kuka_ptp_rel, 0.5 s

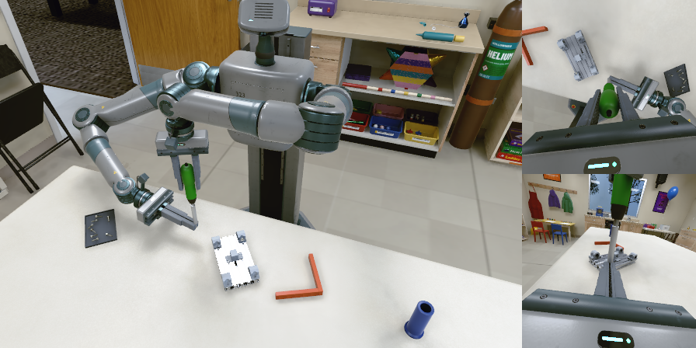R joints 57 60 -87 117 -17 25 -105, 485 -81 68, 9 98 -17, 100 -9 0, 2. L joints 110 8 -90 102 -70 89 -61, 486 -70 236, 0 0 -100, 43 -90 0, 36. Torso joints 590. Base. Camera 1135 379 889, -73 -27 -63, -35 94 1

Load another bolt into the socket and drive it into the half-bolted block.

R: PTP_REL {A1 -0.14, A2 0.05, A3 0.13, A4 0.08, A5 0.22, A6 0.00, A7 0.08}
R: GRIP(0.4)
L: PTP_REL {A1 0.33, A2 0.14, A3 0.33, A4 -0.05, A5 0.41, A6 0.33, A7 -0.08}
L: GRIP(26.5)
